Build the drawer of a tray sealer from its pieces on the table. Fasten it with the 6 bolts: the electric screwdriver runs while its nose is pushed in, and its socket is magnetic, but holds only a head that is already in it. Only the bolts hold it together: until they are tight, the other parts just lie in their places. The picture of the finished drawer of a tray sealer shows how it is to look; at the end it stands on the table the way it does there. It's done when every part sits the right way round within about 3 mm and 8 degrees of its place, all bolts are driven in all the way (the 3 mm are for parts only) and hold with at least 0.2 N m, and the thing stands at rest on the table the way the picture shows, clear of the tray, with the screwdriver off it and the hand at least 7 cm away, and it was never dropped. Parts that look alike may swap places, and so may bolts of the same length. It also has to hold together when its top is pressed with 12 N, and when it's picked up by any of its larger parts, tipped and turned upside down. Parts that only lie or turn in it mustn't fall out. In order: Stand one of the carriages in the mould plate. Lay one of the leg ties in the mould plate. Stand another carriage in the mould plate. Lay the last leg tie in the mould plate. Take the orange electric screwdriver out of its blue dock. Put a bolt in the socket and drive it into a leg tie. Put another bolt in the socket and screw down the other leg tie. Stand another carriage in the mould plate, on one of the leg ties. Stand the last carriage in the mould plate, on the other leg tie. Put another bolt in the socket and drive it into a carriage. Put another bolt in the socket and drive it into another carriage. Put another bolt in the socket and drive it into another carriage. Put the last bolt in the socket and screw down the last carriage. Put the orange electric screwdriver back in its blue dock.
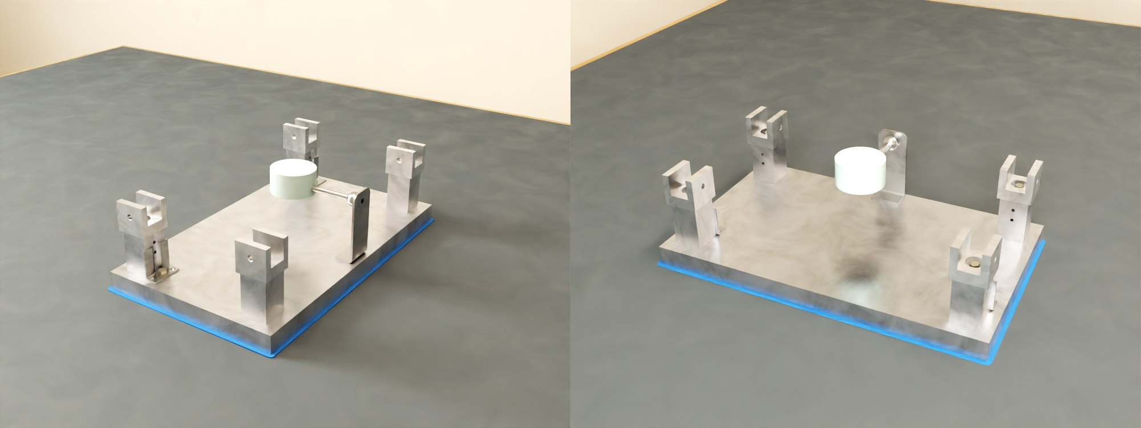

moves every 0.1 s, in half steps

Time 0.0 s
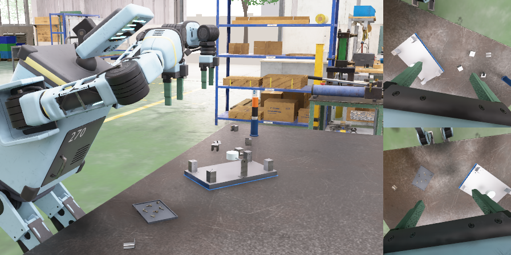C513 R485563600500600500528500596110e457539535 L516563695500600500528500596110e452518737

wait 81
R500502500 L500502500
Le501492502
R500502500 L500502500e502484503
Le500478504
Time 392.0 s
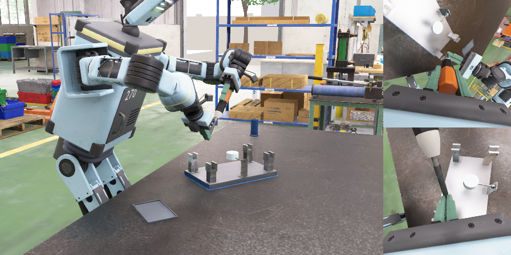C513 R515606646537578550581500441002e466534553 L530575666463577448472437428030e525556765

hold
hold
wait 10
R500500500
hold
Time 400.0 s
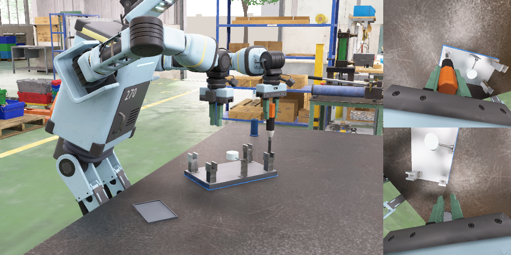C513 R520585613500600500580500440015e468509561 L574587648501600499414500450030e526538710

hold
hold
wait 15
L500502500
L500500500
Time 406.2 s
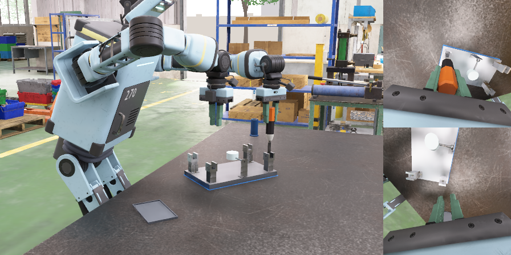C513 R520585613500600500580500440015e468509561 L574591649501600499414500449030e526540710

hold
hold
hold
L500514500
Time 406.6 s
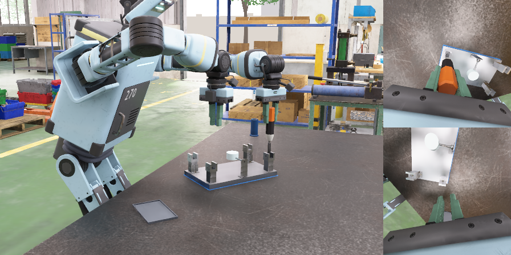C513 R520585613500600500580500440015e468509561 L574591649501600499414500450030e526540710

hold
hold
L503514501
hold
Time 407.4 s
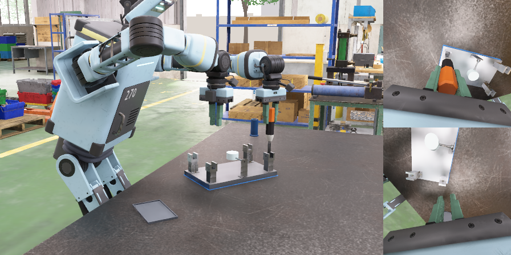C513 R520585613500600500580500440015e468509561 L574591649501600499414500450030e526540710

L502514499
hold
L500514500
hold
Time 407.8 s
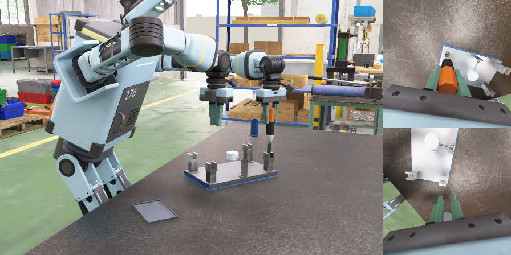C513 R520585613500600500580500440015e468509561 L574591649501600499414500449030e526540710

L501516502
hold
hold
hold
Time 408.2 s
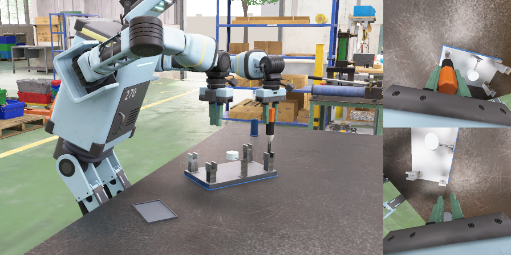C513 R520585613500600500580500440015e468509561 L574591649501600499414500449030e526540710

hold
hold
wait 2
Le502500503
hold
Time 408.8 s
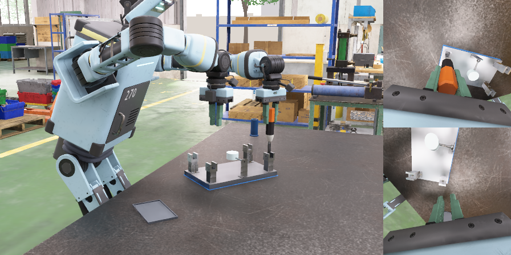C513 R520585613500600500580500440015e468509561 L574591649501600499414500450030e526539710

hold
hold
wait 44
L502514499
L500500500
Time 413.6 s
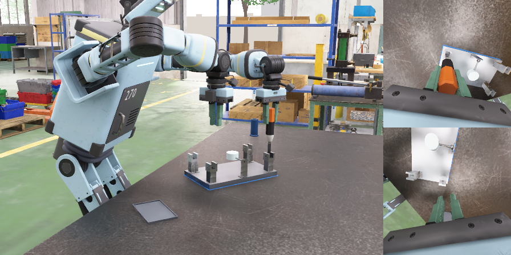C513 R520585613500600500580500440015e468509561 L574591649501600499414500450030e526539710

L501482502
L502456508
L501432518
L499444547
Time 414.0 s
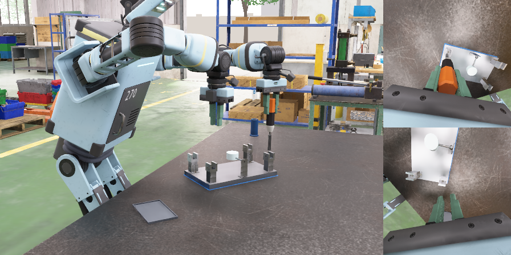C513 R521585613500600500580500440015e468509561 L574581651501600499414500450030e527535712

L504474583
L507492604
L507496612
L504496611
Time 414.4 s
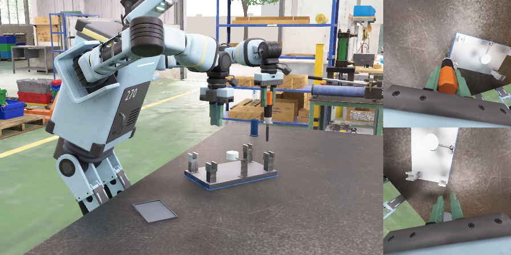C513 R521585613500600500580500440015e468509561 L576579674501600499414500449030e531534735

L505494608
L505494608
L506496610
L506496610
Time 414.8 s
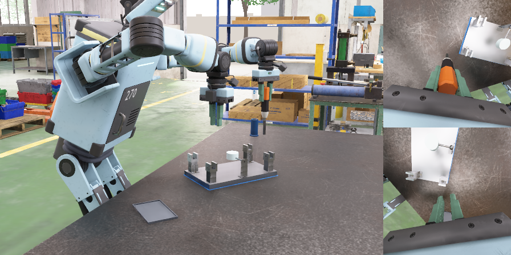C513 R521585613500600500580500440015e468509561 L577578698501600499414500450030e529535756

L508496609
L508496609
L507496607
L507494607
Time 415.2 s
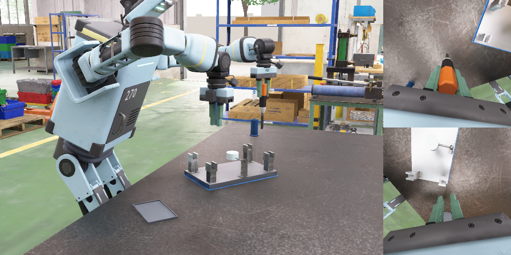C513 R521585613500600500580500440015e468509561 L578577722501600499414500450030e524536774

L507494607
L508492609
L507492612
L506494610e465492551
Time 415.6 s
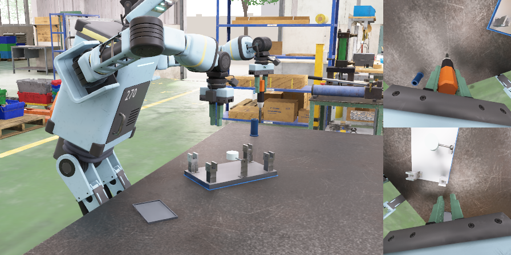C513 R521585613500600500580500440015e468509561 L580576747501600499414500450030e516536786

L505496608
L507494607
L507492607
L507496607
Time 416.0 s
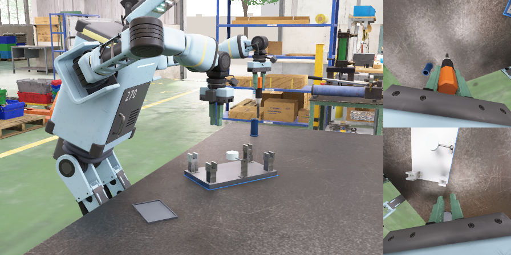C513 R521585613500600500580500440015e468509561 L581575771501600499414500450030e509535795

L507498607
L508496606
L507494604
L506498603
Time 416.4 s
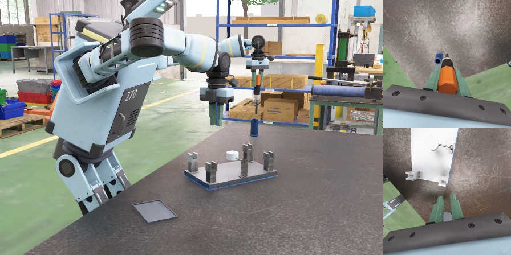C513 R521585613500600500580500440015e468509561 L582574794500600498414500450030e507535798

L506504598
L505518569
L503532533
L502528511
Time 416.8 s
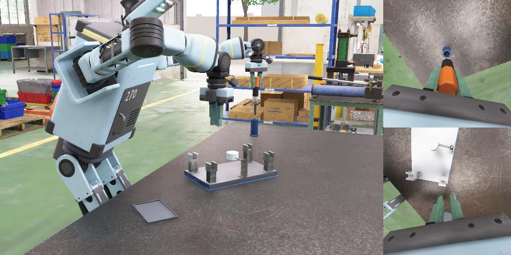C513 R521585613500600500580500440015e468509561 L583580807501600499414500450030e507536797

hold
hold
hold
hold
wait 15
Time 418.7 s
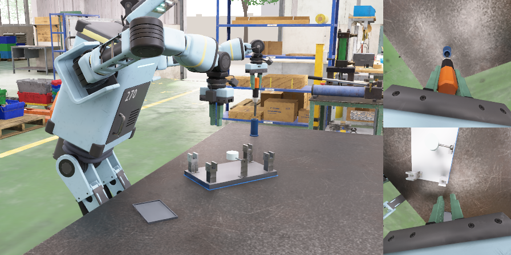C513 R521585613500600500580500440015e468509561 L583580807501600499414500450030e507536797

L498512501e497498502
L498532501
L499550503
L498560501
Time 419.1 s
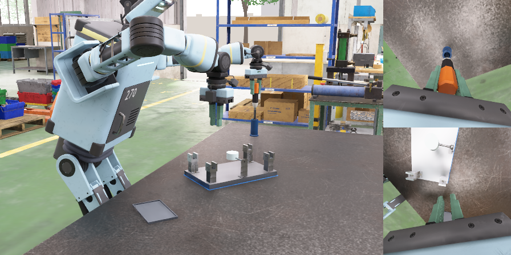C513 R521586613500600500580500440015e468509561 L583589808501600499414500449030e506538798

L500560500
L499560498
L499554498
L501540497
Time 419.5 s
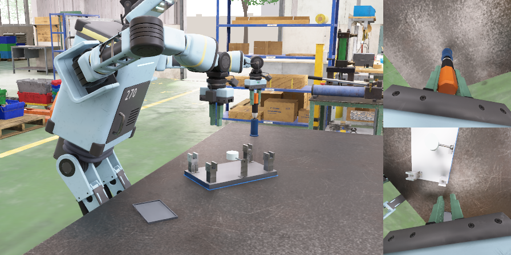C513 R521585613500600500580500440015e468509561 L583602808501600499414500449030e506543798

L501528497
L500518500
L498510501
hold
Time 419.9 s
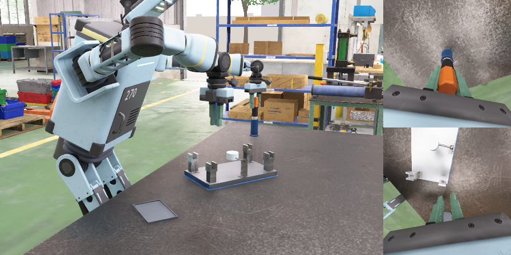C513 R521585613500600500580500440015e468509561 L583606808501600499414500449030e506544798

hold
hold
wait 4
L499500498498500501522
hold
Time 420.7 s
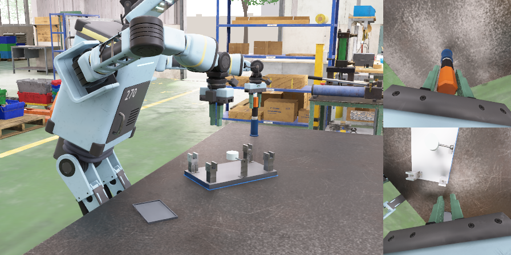C513 R521585613500600500580500440015e468509561 L583606807501600499414500450044e506544798

hold
hold
L501500502
L501486502
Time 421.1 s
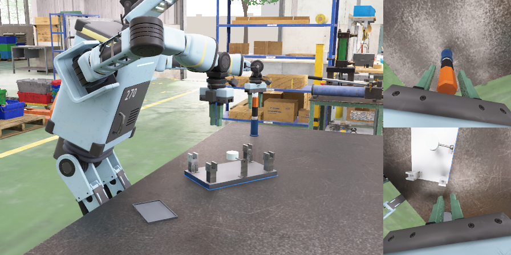C513 R521585613500600500580500440015e468509561 L583605807500600499414500449052e507545797

L500466500
L500448500
L503438501
L503432501
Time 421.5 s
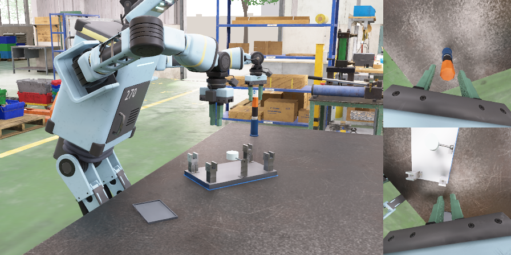C513 R521585613500600500580500440015e468509561 L583593808501600499414500449052e506541798

L500432500
L500444500
L500462500
L500480500
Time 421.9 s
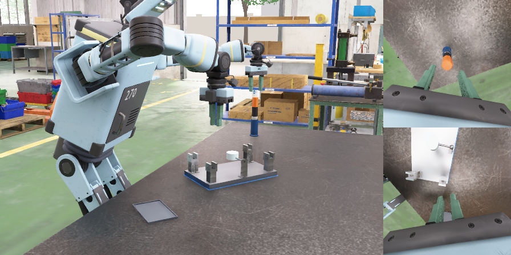C513 R521585613500600500580500440015e468509561 L583583807501600498414500449052e507537797

hold
hold
hold
hold
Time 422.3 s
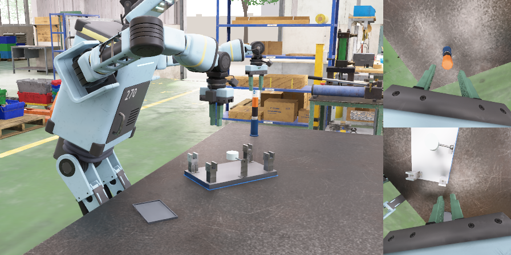C513 R521585613500600500580500440015e468509561 L583582808500600499414500449052e507536797

hold
hold
hold
hold
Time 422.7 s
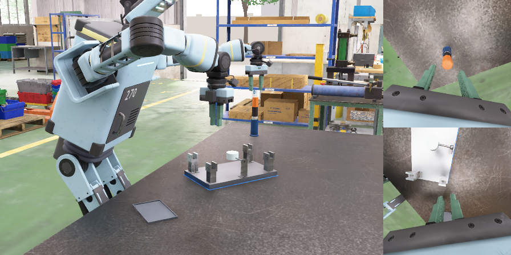C513 R521585613500600500580500440015e468509561 L583582808500600499414500449052e507536797

done
